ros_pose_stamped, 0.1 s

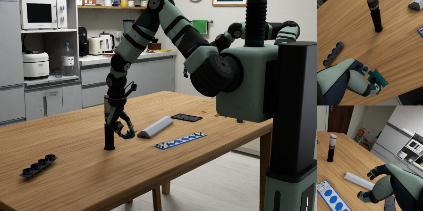R 476 -251 1048, 5 35 -94, 99 7 8, 44, tips 13 12 104, 20 69 105, 5 68 105, -8 34 55. L 425 210 897, -52 -28 -81, -77 -24 58, 17, tips 12 -19 104, 13 -59 105, 5 -38 53, -9 -36 47. Base. Camera -567 1207 1326, 63 -74 -23, -76 -65 1
right_pose: {position: {x: 0.4758, y: -0.2514, z: 1.0482}, orientation: {x: -0.665, y: -0.726, z: -0.146, w: 0.101}}
right_gripper: {position: 0.0443}
right_thumb: {thumb_x: 0.0129, thumb_y: 0.0115, thumb_z: 0.1045}
right_index: {index_x: 0.0196, index_y: 0.0689, index_z: 0.1052}
right_middle: {middle_x: 0.0051, middle_y: 0.0680, middle_z: 0.1053}
right_ring: {ring_x: -0.0083, ring_y: 0.0337, ring_z: 0.0554}
left_pose: {position: {x: 0.4245, y: 0.2098, z: 0.8971}, orientation: {x: 0.776, y: -0.548, z: -0.137, w: 0.280}}
left_gripper: {position: 0.0168}
left_thumb: {thumb_x: 0.0123, thumb_y: -0.0188, thumb_z: 0.1041}
left_index: {index_x: 0.0126, index_y: -0.0587, index_z: 0.1049}
left_middle: {middle_x: 0.0052, middle_y: -0.0377, middle_z: 0.0527}
left_ring: {ring_x: -0.0087, ring_y: -0.0360, ring_z: 0.0468}
base: {forward: 0.0000, left: 0.0000, turn_left: 0.000}

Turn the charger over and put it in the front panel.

right_pose: {position: {x: 0.4771, y: -0.2392, z: 1.0468}, orientation: {x: -0.646, y: -0.725, z: -0.195, w: 0.138}}
right_gripper: {position: 0.0062}
right_thumb: {thumb_x: 0.0144, thumb_y: 0.0274, thumb_z: 0.0999}
right_index: {index_x: 0.0196, index_y: 0.0599, index_z: 0.1042}
right_middle: {middle_x: 0.0051, middle_y: 0.0600, middle_z: 0.1031}
right_ring: {ring_x: -0.0083, ring_y: 0.0337, ring_z: 0.0547}
left_pose: {position: {x: 0.4297, y: 0.1830, z: 0.9083}, orientation: {x: 0.784, y: -0.496, z: -0.141, w: 0.346}}
left_gripper: {position: 0.0021}
left_thumb: {thumb_x: 0.0135, thumb_y: -0.0286, thumb_z: 0.1022}
left_index: {index_x: 0.0140, index_y: -0.0502, index_z: 0.1030}
left_ring: {ring_x: -0.0087, ring_y: -0.0358, ring_z: 0.0470}
base: {forward: 0.0000, left: -0.0002, turn_left: 0.000}
